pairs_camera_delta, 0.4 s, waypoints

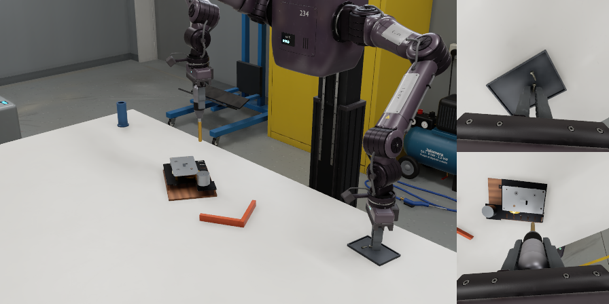R -92 -156 1846, 1 92 40, -37 -37 85, 35. L 384 240 1510, 1 92 40, 2 -40 92, 8. Base. Camera 842, -1 -92 -40

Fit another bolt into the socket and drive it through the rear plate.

R: position x=+0 y=-1 z=-1 grip=-35 | L: position x=-1 y=+0 z=+0 rotation rx=+0.1 ry=+0.5 rz=+0.2 grip=-8 | base forward=+0 left=+0 turn_left=+0.0
